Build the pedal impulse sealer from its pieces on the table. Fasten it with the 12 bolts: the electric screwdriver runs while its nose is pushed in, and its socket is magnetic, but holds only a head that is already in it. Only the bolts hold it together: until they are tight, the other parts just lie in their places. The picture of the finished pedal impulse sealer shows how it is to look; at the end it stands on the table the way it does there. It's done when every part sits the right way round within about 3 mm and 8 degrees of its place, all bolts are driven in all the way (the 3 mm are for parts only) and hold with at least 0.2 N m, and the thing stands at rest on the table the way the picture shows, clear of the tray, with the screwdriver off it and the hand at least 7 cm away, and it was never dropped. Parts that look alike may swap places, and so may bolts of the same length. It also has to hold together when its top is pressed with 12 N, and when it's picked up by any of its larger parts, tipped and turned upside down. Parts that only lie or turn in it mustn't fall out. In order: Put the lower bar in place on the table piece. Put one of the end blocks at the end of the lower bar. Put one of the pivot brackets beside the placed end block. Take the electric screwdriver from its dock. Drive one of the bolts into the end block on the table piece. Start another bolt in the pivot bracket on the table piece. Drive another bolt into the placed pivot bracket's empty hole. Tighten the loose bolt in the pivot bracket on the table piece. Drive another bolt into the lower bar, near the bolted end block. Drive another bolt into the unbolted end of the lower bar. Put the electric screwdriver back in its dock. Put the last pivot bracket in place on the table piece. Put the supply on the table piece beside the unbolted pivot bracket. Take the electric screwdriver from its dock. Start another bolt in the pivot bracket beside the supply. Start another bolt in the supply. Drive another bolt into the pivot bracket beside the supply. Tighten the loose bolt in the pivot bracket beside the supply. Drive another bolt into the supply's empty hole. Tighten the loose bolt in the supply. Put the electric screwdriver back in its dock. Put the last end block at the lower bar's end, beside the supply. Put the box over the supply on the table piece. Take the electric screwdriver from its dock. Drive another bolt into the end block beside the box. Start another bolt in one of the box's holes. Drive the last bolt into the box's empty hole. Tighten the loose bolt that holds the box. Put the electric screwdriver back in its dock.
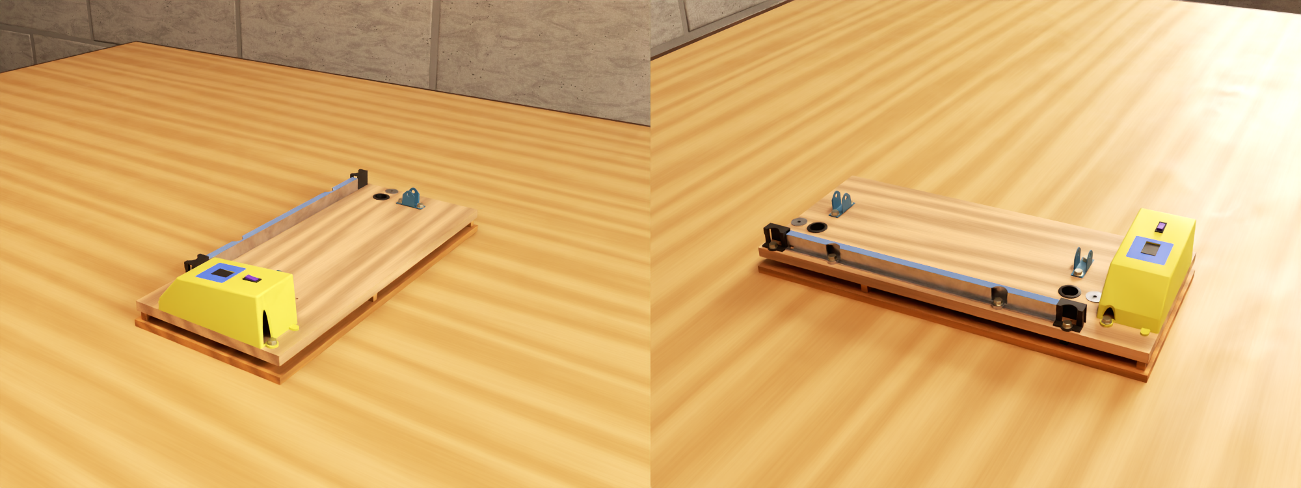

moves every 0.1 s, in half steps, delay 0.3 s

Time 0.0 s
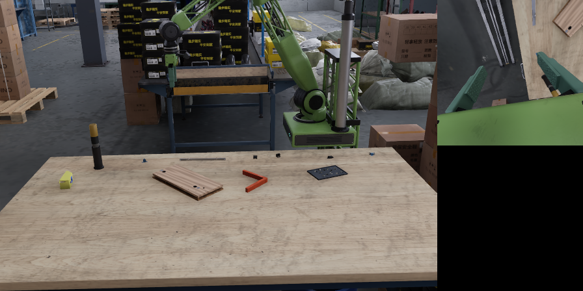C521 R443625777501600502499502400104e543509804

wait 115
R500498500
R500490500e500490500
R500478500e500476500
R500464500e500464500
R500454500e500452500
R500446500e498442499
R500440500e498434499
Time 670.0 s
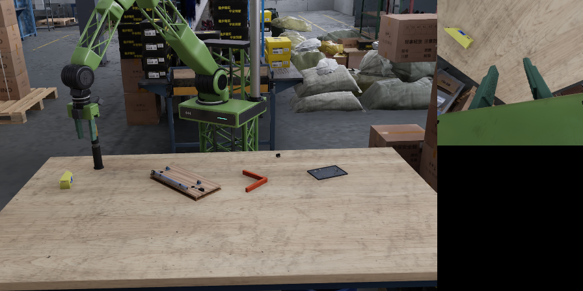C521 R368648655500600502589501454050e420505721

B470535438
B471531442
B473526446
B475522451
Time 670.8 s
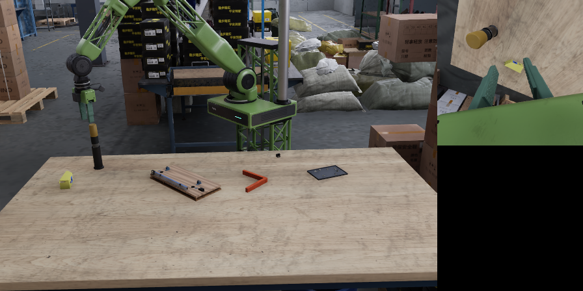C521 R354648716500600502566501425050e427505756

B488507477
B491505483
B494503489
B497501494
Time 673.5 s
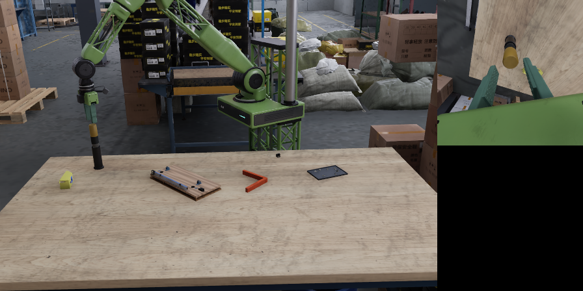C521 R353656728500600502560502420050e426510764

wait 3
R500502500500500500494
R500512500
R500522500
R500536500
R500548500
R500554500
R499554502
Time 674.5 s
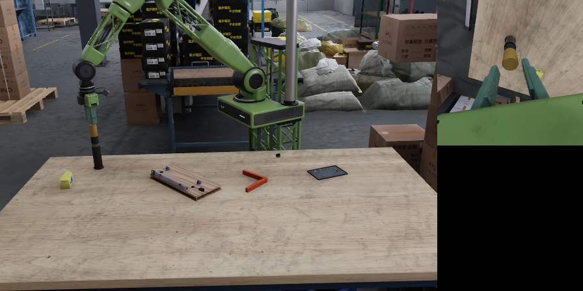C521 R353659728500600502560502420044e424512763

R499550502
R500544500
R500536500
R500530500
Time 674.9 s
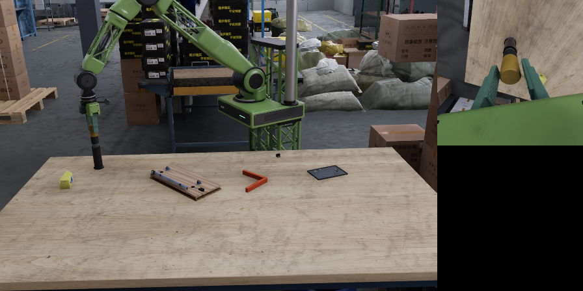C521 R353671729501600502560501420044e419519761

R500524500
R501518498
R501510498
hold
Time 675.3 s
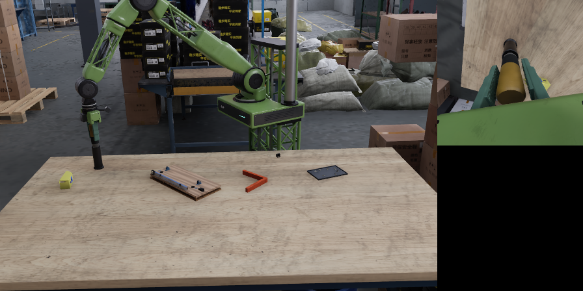C521 R353679728500600502560501420044e416523759

hold
hold
hold
R500500500500500500480
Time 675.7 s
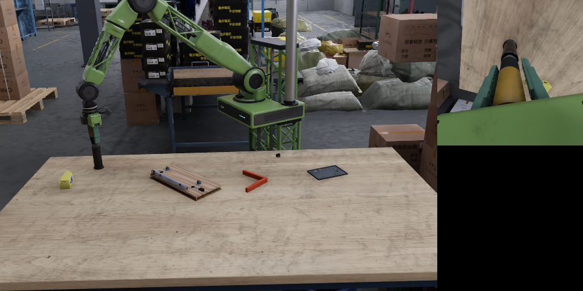C521 R353680728500600502560501420044e415524759

hold
hold
hold
hold
hold
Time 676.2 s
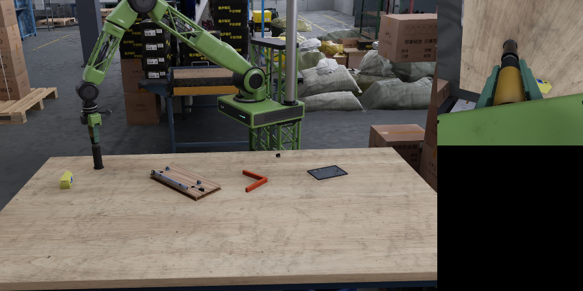C521 R353681728500600502560502420034e415524759

R500496500
hold
hold
hold
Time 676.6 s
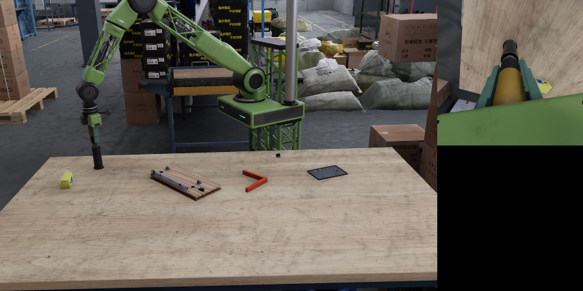C521 R353680728500600502560501420034e415524759

R500488500
R500472500
R502448501
R502424501
R500406500
R499400497
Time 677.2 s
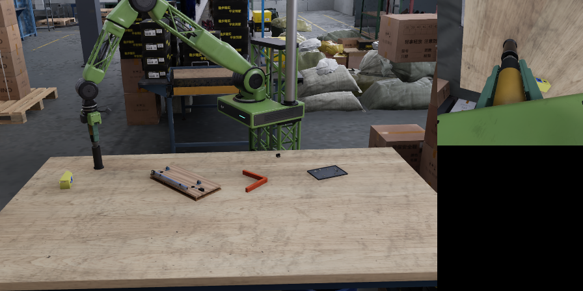C521 R353675728500600502560501420034e418520760

R505408486
R516424472
R526452462
R532480457
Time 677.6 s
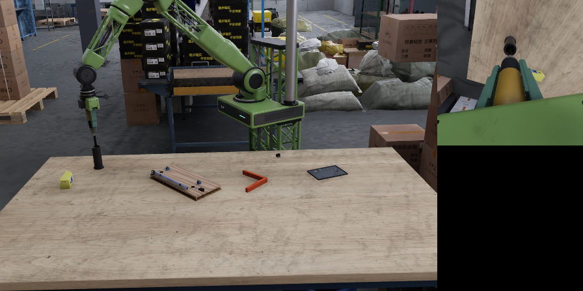C521 R353656728500600502560502420034e427509764

R531496458
R523498467
R512496482
R505498493
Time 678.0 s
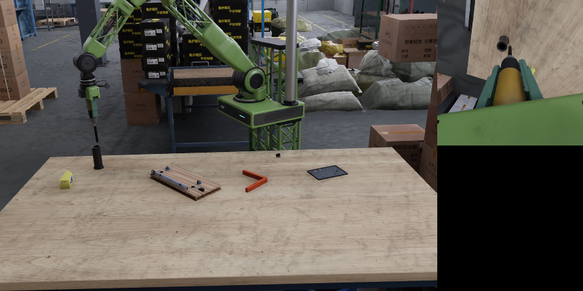C521 R359648719500600502560502420034e434505760

hold
hold
hold
hold
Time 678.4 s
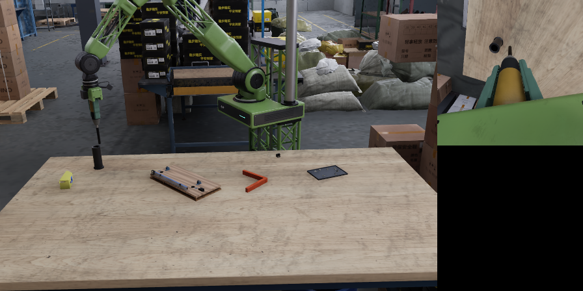C521 R361648716500600502560502420034e435505759

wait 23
R506492499
R513482499501502498500
R528484495502508494500
R543500490503516485500
R551514486503524478500
R548518487502528475500
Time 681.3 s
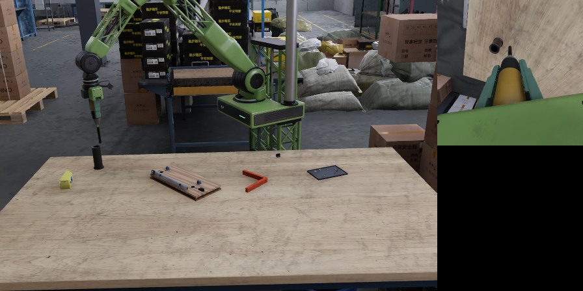C521 R363646716501600503559501419034e437504759

R545520487502528475500
R545522487502528475500
R547522488502528475500
R546520490502528475500
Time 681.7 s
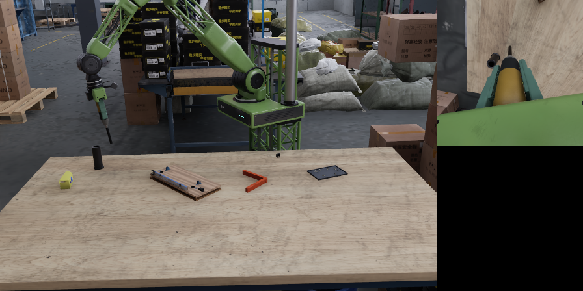C521 R374649713517598503543495410034e435507756

R544518489502528475500
R545518487502528475500
R544518489505528475500
R544516489505528475500
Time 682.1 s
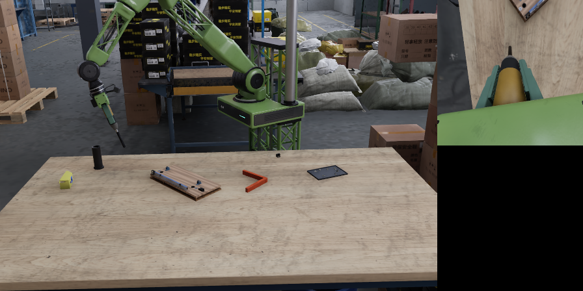C521 R385654711537593499519491402034e431511754

R544516489502528475500
R546516490502528475500
R544516489502528475500
R540514488501528477500
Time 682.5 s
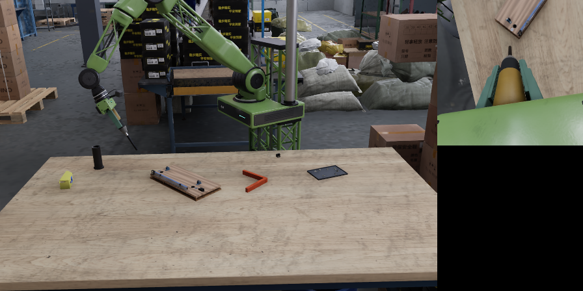C521 R395658708553585492496493400034e427516753

R536514490502526479500
R536514490502522482500
R533514491501516484500
R529512493501510488500
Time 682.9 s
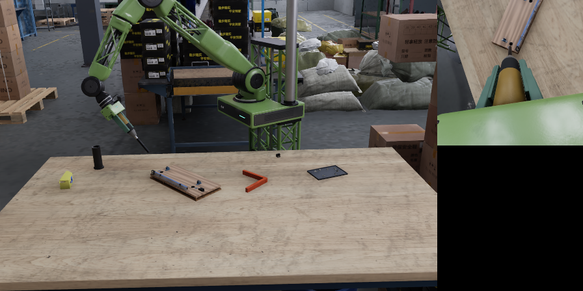C521 R403662706562576483477497403034e423519752

R518508495500506493500
R508502498
R502500501500502500500
hold
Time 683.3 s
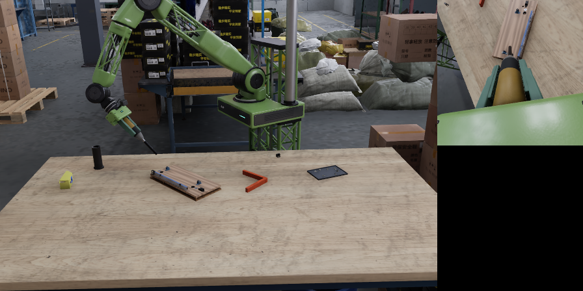C521 R410665704568570477467501406034e421522751

hold
R500498500
B498502500
B492504500
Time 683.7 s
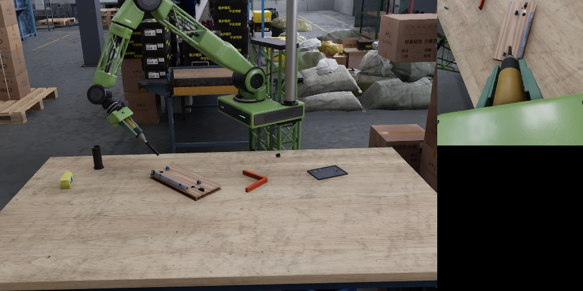C521 R411665704568570476465501406034e422522751

B486507499
B480511499
B474514499
B469517499
B464519498
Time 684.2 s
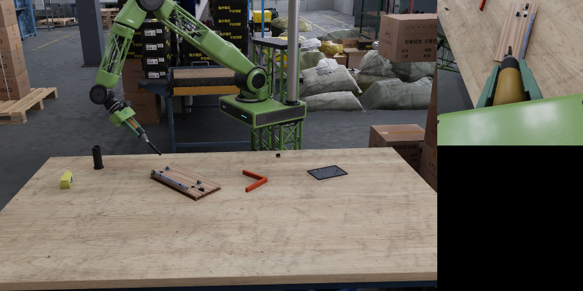C521 R416665704568570476465501406034e428522751

B459522498
B455524498
B451526498
B447528498
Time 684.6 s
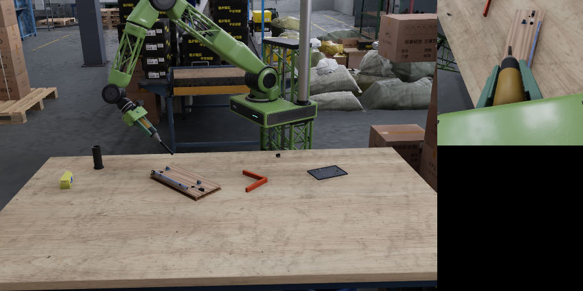C521 R431665705568570476465501406034e445522751

B444529498
B442530498
B440531497
B438533497
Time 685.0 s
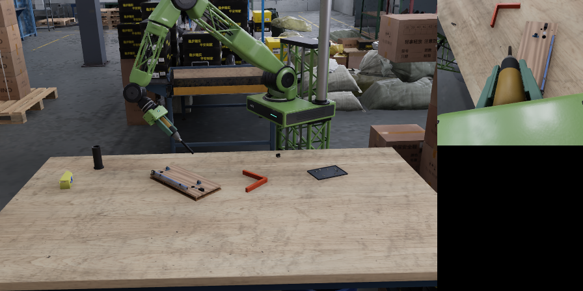C521 R460665705567570475464501407034e471522752

B437533498
B436532498
B436532497
B437532497
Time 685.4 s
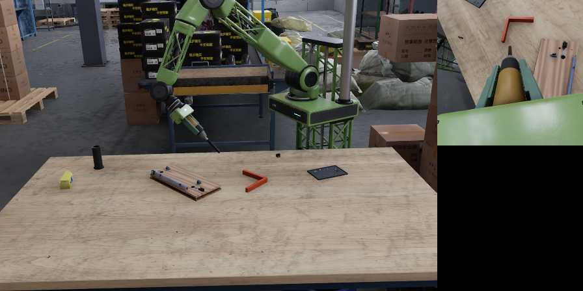C521 R486665706567570475464501407034e501522753

B439531498
B441530498
B444529497
B446527497
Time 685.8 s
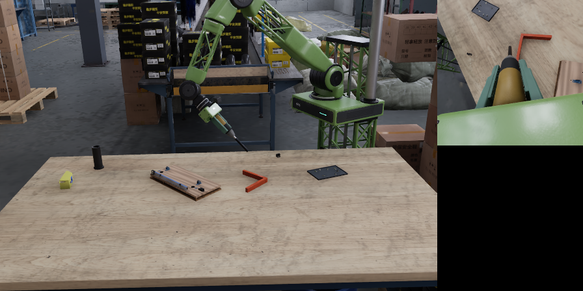C521 R516665707567570474463501407034e532522753

B449524498
B454523498
B459521499
B463518499
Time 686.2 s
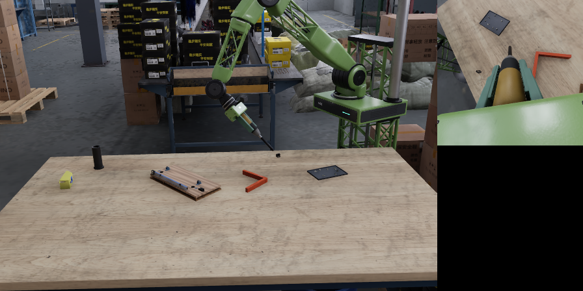C521 R543665708567570474462501407034e558522754

B468516498
B473513498
B479510499
B485507500
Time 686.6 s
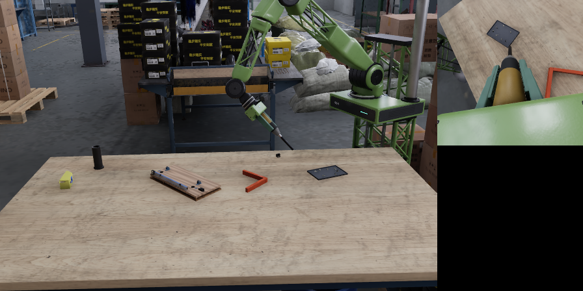C521 R563665708567570473462501408034e577522754

B491504500
hold
hold
hold
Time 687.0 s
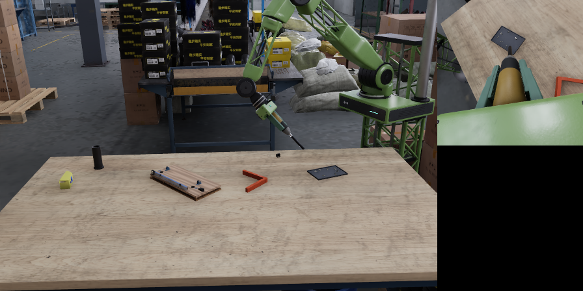C521 R572665708567570473462501408034e584522755

hold
hold
hold
hold
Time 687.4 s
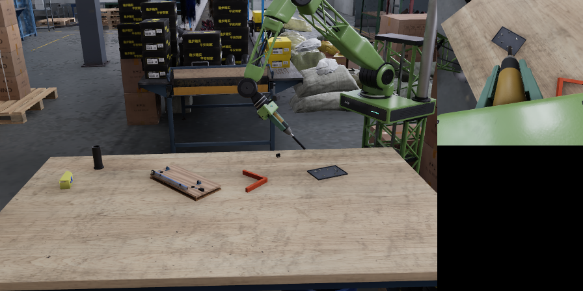C521 R572665708567570473461501408034e584522755

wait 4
R500502500
R503514499
R507532500
R511552498
R514566497
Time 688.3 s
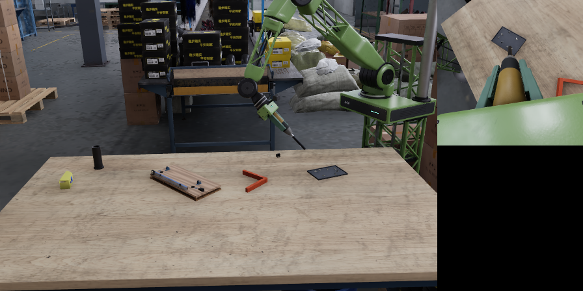C521 R572667708567570473461501408034e584523754

R512564496
R511556498
R507542500
R504530501
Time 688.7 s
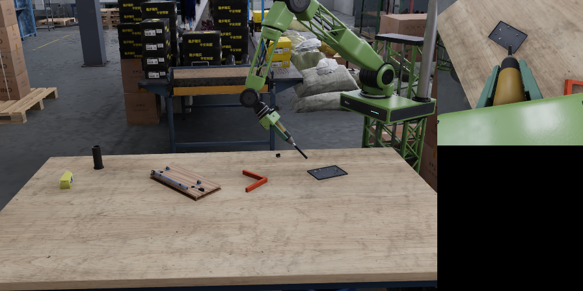C521 R575681708567569473461501408034e579531750

R500512500
R500502500
hold
hold
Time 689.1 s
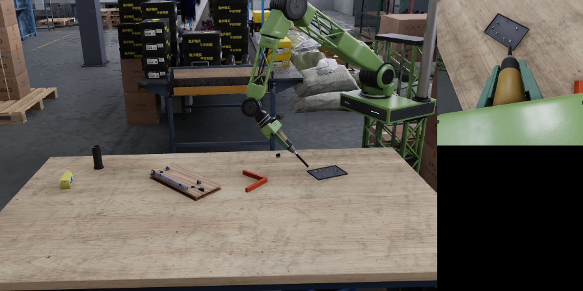C521 R576687708567570473462501408034e576536748

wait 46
R504500498
R509500494
R516500491
R521502490501502498500
R521502490
